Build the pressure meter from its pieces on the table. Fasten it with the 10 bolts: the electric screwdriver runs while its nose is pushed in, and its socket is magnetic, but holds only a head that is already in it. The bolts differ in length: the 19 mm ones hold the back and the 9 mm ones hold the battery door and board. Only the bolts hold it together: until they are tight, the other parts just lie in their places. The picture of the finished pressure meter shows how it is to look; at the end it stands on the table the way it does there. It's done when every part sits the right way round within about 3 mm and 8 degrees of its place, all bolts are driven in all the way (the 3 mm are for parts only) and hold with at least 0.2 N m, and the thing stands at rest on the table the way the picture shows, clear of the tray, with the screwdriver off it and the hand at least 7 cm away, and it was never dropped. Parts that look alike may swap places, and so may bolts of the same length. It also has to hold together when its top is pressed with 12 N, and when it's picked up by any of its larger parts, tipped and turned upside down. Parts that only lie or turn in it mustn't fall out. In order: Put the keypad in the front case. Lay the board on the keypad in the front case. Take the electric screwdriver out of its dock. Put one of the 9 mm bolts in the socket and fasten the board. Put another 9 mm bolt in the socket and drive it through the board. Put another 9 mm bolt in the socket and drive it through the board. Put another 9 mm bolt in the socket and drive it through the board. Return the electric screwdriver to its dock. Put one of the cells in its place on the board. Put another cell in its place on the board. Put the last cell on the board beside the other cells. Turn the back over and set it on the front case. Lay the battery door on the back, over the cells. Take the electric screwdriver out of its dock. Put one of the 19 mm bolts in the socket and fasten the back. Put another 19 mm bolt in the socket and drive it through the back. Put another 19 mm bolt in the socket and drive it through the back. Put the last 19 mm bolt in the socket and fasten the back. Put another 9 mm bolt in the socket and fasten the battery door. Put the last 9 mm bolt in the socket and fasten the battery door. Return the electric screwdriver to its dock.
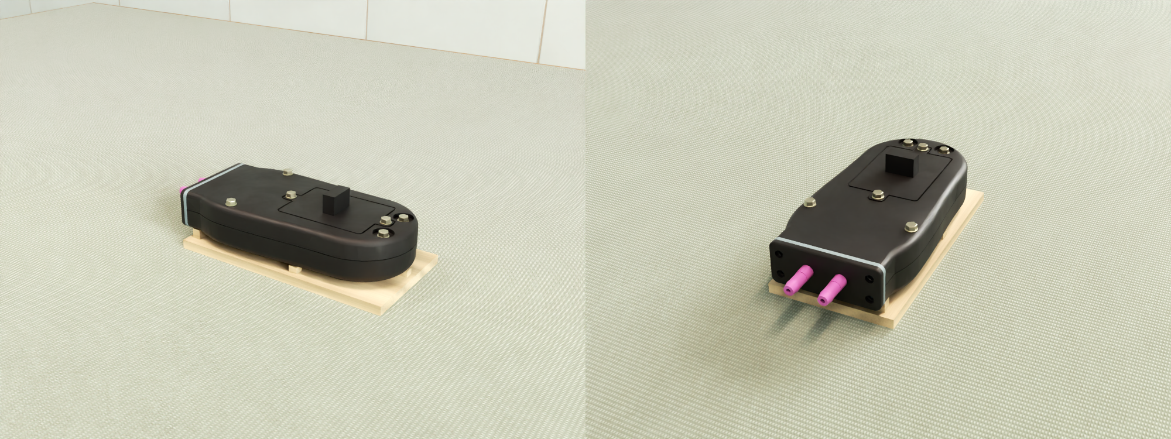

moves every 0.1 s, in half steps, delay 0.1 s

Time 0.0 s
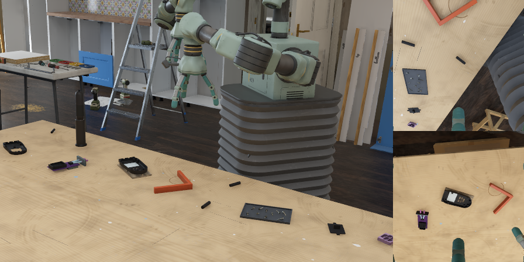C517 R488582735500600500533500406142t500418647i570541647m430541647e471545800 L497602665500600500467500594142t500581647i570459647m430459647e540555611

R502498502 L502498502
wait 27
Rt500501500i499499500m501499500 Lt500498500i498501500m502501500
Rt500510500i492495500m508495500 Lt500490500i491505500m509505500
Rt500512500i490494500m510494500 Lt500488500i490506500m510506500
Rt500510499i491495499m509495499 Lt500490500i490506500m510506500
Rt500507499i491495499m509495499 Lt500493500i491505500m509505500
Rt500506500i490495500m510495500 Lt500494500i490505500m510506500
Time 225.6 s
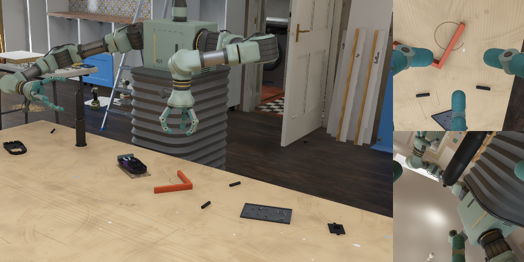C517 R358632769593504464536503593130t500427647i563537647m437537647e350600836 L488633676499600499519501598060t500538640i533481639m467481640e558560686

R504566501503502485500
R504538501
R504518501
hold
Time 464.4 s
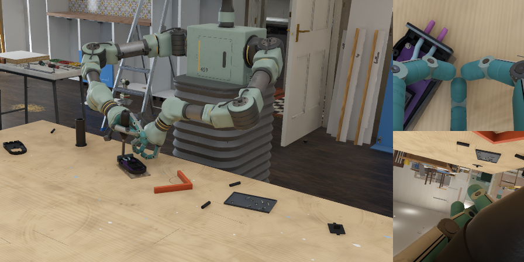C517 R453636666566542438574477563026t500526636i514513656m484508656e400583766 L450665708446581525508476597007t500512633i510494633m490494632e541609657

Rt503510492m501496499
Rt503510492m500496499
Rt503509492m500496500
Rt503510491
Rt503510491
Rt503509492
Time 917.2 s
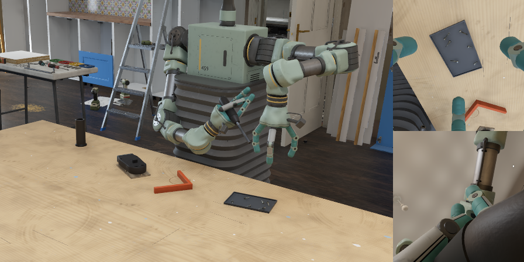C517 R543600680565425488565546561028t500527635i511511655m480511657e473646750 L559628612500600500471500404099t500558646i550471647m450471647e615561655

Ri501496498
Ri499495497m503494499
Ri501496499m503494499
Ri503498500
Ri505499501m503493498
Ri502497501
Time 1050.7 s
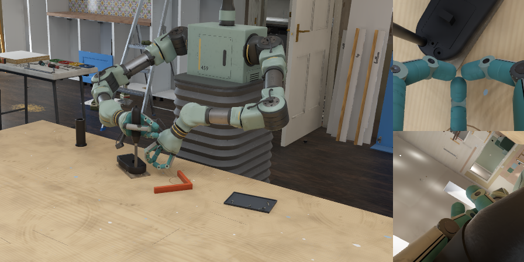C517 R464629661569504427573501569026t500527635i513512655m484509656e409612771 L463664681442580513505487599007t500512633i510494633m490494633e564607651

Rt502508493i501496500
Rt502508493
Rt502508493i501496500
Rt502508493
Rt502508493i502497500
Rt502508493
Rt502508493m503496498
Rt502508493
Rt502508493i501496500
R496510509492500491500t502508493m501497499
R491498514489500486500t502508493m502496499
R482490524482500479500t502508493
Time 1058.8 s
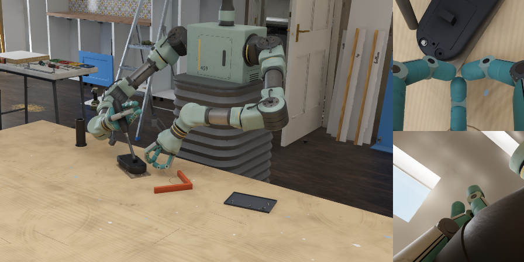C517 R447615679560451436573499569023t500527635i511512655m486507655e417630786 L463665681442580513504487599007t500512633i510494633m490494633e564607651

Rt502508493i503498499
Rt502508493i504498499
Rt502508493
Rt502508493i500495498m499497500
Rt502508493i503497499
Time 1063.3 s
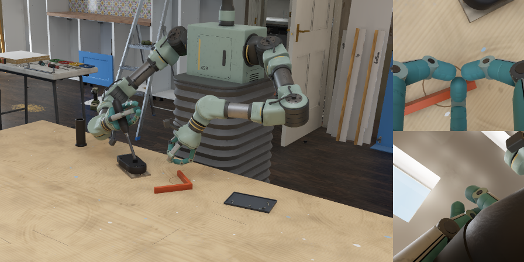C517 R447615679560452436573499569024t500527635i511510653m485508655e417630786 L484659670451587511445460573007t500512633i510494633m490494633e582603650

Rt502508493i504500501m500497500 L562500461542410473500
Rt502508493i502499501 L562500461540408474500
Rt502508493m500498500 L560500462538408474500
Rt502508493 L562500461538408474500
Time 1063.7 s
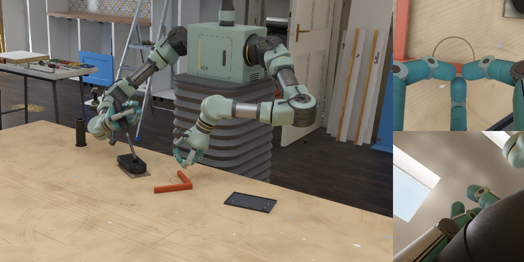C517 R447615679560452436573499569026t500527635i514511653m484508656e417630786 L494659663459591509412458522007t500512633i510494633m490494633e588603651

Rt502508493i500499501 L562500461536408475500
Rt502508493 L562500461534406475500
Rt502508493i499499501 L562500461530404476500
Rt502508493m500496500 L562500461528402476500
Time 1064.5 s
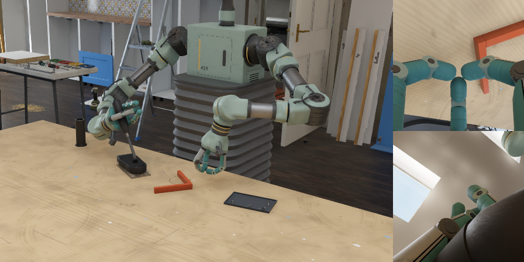C517 R447615679560452436573499569028t500527635i513513655m483510656e417630786 L512660651474596507430486430007t500512633i510494633m490494633e598603653

Rt502508493 L560500464518402478500
Rt502508493i499497500 L560500462516400478500
Rt502508493m505493498 L558500462514400477500
Rt502508493i499496500 L558500462514400477500
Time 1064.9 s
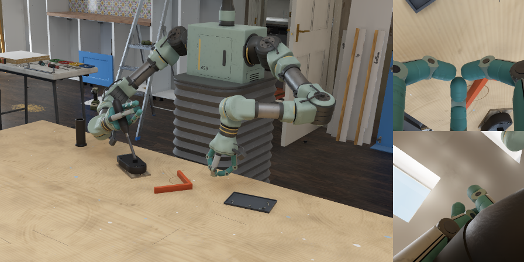C517 R448615679560452436573499569027t500527635i514514656m484509656e417630786 L523661644483598506480502402007t500512633i510494633m490494633e602602654

Rt502508493 L558500462512400477500
Rt502508493i500496500 L557500460508400480500
Rt502508493m501495499 L559500460506398480500
Rt502508493i497495499m499496499 L559500460502398481500
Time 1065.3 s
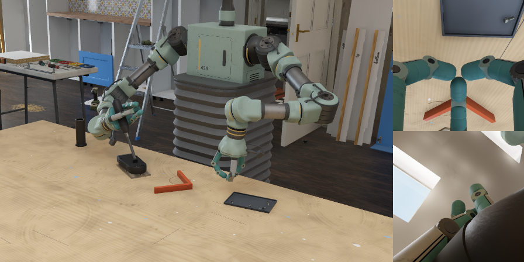C517 R447615679560452436573499569027t500527635i516515657m487507655e417630786 L530661639490599505526507404007t500512633i510494633m490494633e605602655

Rt502508493 L560500462502398479500
Rt502508493m498496499 L560500462500400480500
Rt502508493i499496499m498497500 L558500462498400480500
Rt502508493m499496499 L560500462496398480500
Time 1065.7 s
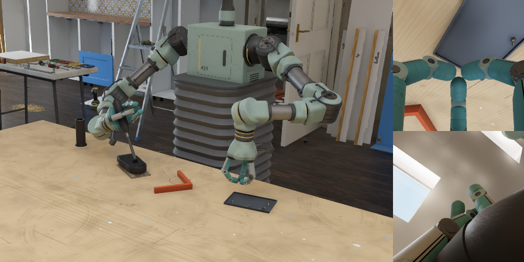C517 R448615679560452436573499569026t500527635i514514656m486507655e417630786 L540662632498600503573503431007t500512633i510494633m490494633e607601656

Rt502508493i498495499m498497500 L560498462494398481500
Rt502508493i497494499m500496499 L562500463491398483500
Rt502508493m501496499 L564500463489398484500e510488500
Rt502508493 L564500463486400482500
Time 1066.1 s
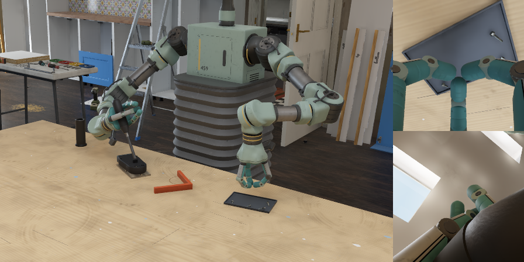C517 R448615679560452436573499569024t500527635i512512655m486506654e417630786 L549662626507600502597494478007t500512633i510494633m490494633e609601657

Rt502508493 L562504463486404482500e505480495
Rt502508493m500497500 L553512467487414484500
Rt502508493 L542522473489430488500
Rt502508493i499496499 L526532485493454493500
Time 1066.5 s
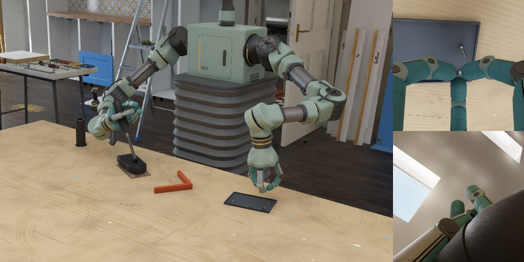C517 R448615679560452436573499569023t500527635i512512655m487506654e417630786 L559663620515599501595486528007t500512633i510494633m490494633e610599657

Rt502508493m499498500 L513534493
Rt502508493i500496499m498498501 L504526501
Rt502508493
Rt502508493m497499501
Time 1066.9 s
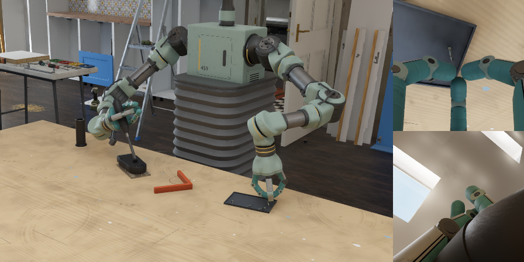C517 R448615679560452436573499569024t500527635i511511655m485508656e417630786 L561668619517599501589484542007t500512633i510494633m490494633e609602657

Rt502508493i499496499m498499500
Rt502508493m497498500
Rt502508493i499496499
Rt502508493i499497500m501496499
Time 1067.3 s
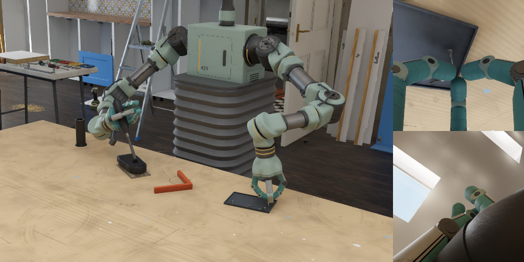C517 R448615679560452436573499569026t500527635i510510654m481511656e417630786 L561669619517599501589485542007t500512633i510494633m490494633e609602657

Rt502508493m502495499
Rt502508493i500497500m503494499
Rt502508493i501498501m502495499 L500496502
Rt502508493i502498501m502495499
Rt502508493i502499501
Rt502508493i497496499
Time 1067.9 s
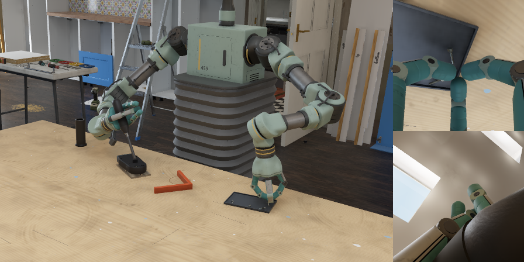C517 R448615679560452436573499569027t500527635i515514656m485508655e417630786 L561669619517599501589484542007t500512633i510494633m490494633e609602657

Rt502508493i495494498
Rt502508493
Rt502508493i500496499
Rt502508493m500495499
Rt502508493i503498499
Rt502508493i503498499
Rt502508493i503497499
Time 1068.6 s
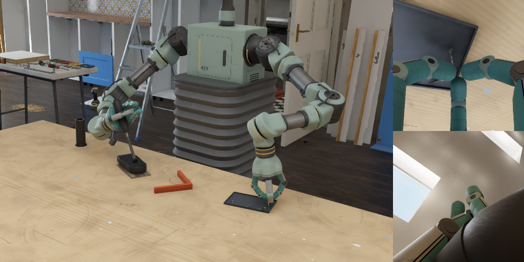C517 R448615679560452436573499569025t500527635i512513656m485508655e417630786 L561669619517599501589484542007t500512633i510494633m490494633e609602657

Rt502508493i503497499m500496500
Rt502508493i503497499
Rt502508493i503497498m500496500
Rt502508493i504497498
Rt502508493i501495497m500496500
Rt502508493i502497498 Lt500499500
Rt502508493i503499499m502495499 L499496506499496504500
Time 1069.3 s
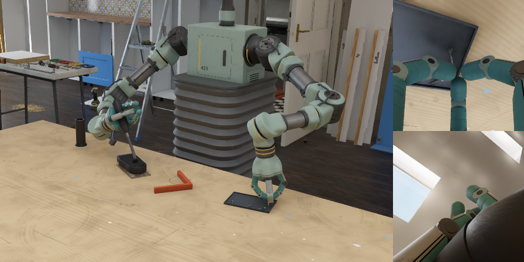C517 R448615679560452436573499569026t500527635i513511653m483509656e417630786 L561669619517599501589484542007t500512633i510494633m490494633e609602657

Rt502508493i505500500m506493498 L498496513498488511500i499501500m501500500
Rt502508493i502499501m506493497 L498496523496480519500t500498499i498502499m502501499
Rt502508493i501499501m501496499 L498498529495472527500t500496498i495503497m505503497
Rt502508493i500499501m499496499 L500506529497472527500t500495497i493504495m507504495
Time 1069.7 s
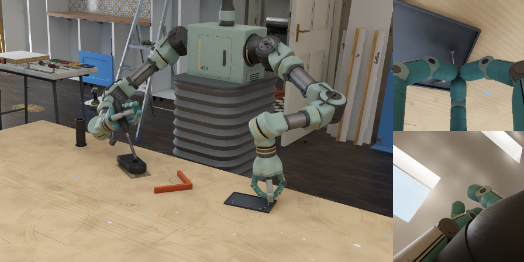C517 R447615679560452436573499569025t500527635i515512653m486508656e417630786 L560669620511599500587490548004t500510632i509495632m491495632e613602660

Rt502508493m498497499 L500514520498478521500t500501501i501499501m499500501
Rt502508493i500498501m498497499 L500518512e514508511
Rt502508493m498497498 L499512506499494506500
Rt502508493i499498501
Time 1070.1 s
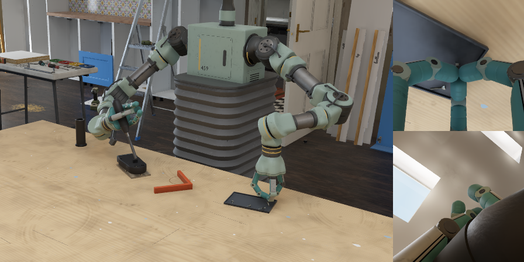C517 R448615679560452436573499569027t500527635i515513655m485509656e417630786 L560671623500600500582500557003t500510633i508495632m492495632e618604663

Rt502508493m502494497
Rt502508493m497497499
Rt502508493i498497500m494499501
Rt502508493
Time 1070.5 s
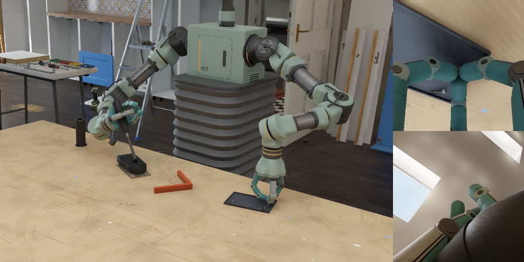C517 R448615679560452436573499569025t500527635i515514655m486506653e417630786 L560672623500600500582500558004t500510633i509495632m491495632e618604663

Rt502508493m494501501
Rt502508493i497496499m495500501 L500498502t500495500i496502500m504502500
Rt502508493m495500501 L500500502
Rt502508493i497496499m502496500 L501502504t500495500i496503500m504502500
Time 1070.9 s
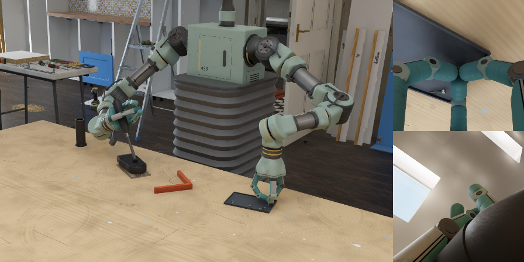C517 R448615679560452436573499569029t500527635i514513656m481509655e417630786 L560672623500600500582500558001t500508633i507496633m493496633e618604663

Rt503508493m504496499 L501504504t500498498i497502498m503502498
Rt502508493i497496500m505496499 L499506504t500495496i494504495m507504495
Rt503508493 L498506502t500493495i491506493m509506493
Rt503508493m500498500 L498506502
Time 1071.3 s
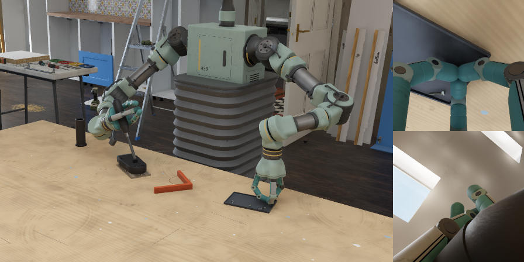C517 R448615679560452436573499569026t500527635i514513656m484508655e417630786 L560673623500600500582500558000t500507633i507496633m493496634e618604663

Rt503508493i499497500m500498500 L498506502i493504495m508505494
Rt503508493 Lt500495496i495503496m507504495
Rt503508493i497495499m501497500 L499508504
Rt503508493i495494498 L497510507t500495497
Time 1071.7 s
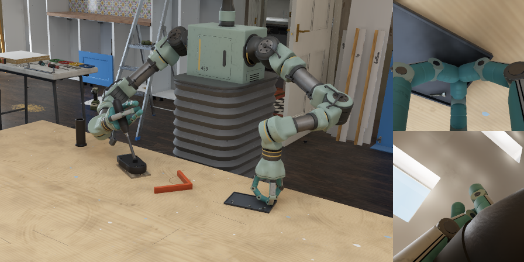C517 R448615679560452436573499569028t500527635i515514656m484509655e417630786 L560673623499600500582501558000t500507633i505496632m493496633e617605663

Rt503508493m503495499 L492510512
Rt503508493i496494498 L489510516
Rt503508493i499495499 L487508519
Rt503508493 L487506519t500496498i496502498m505503497
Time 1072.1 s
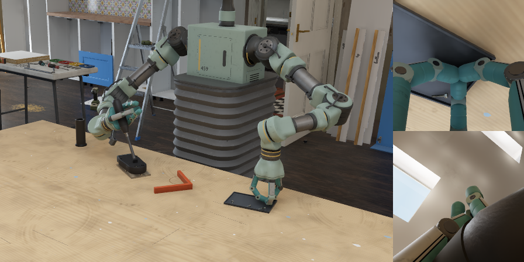C517 R448615679560451436573499569024t500527635i511512655m485508655e417630786 L558673624499600499582501558000t500507633i505496632m493496633e617605663

Rt503509493 L491498516t500499499i499501499m502501499
Rt503508493i501496499 L494488511t500501500i501500500m499500500
Rt502509492i501496499m501496500 L497478507t500503500i502499500m498499500
Rt502509491i502496499 L501470504t500504500i504498500m497498500
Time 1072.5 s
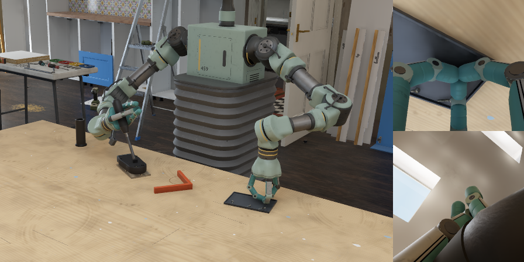C517 R448615679560452436573499569023t500526636i511512655m485508655e417630786 L557673626500600500582500558001t500508633i507496632m492496633e617605663

Rt503509492i502497499
Rt503509492i502497498m504494498
Rt503509493i503498498m506493498
Rt503508493i504498499
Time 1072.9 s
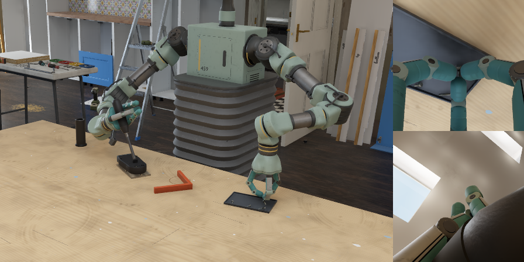C517 R448615679560452436573499569023t500527635i510511654m485508656e417630786 L557670626500600500582500558007t500512633i510494632m490494633e617604663

Rt503508493i506499499m500496499
Rt503509492i505499500m503494498
Rt503508493i509502501m502495499
Rt503508493i502499501m500496499
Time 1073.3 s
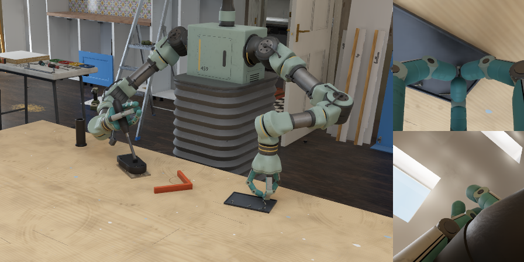C517 R448615679560452436573499569024t500527635i514512653m487507655e417630786 L557670626500600500582500558007t500512633i510494632m490494633e617604663

Rt503508493
Rt503508493i498497500m499496499
Rt503508493i498497500
Rt503508493
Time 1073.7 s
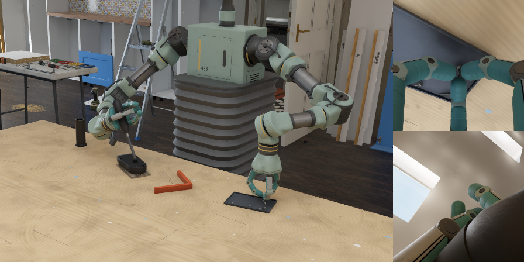C517 R448615679560452436573499569025t500527635i514512655m486507655e417630786 L557670626500600500582500558007t500512633i510494632m490494633e617604663

Rt503508493i498498500
Rt503508493m499497500
Rt503508493i498498500
Rt503508493
Rt503508493i501499501m501496500
Rt503508493i500498501
Rt503508493m500496500
Rt503508493i496495499
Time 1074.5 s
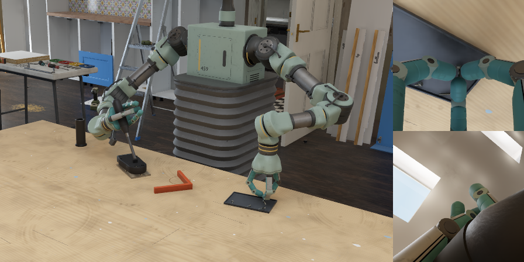C517 R448615679560452436573499569028t500527635i515514656m483509656e417630786 L557670626500600500582500558007t500512633i510494632m490494633e617604663

Rt503508493i497496499
Rt503508493
Rt503508493i498496499
Rt503508493i496495499
Rt503508493
Rt503508493i496495498m502495498
Rt503508493i498495499
Rt503508493i497495499m501496499
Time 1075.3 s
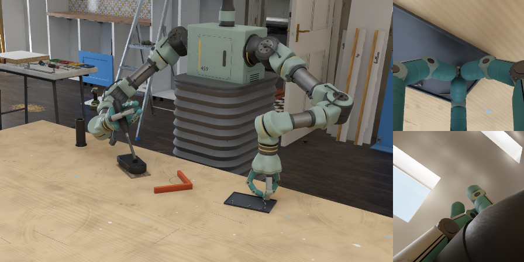C517 R448615679560452436573499569024t500527635i511512655m485507655e417630786 L557670626500600500582500558007t500512633i510494632m490494633e617604663

Rt503508493m501496499
Rt503508493m500497500
Rt503508493i498496499m502496499
Rt503508493i499496499
Rt503508493m501496499
Rt503508493
Rt503508493m499497500
Rt503508493
Rt503508493i500497500m499498500
Rt503508493m501497500 L500492502
Rt503508493i500496500 L500480500496500499500
Rt503508493m500497500 L501466494487500498500
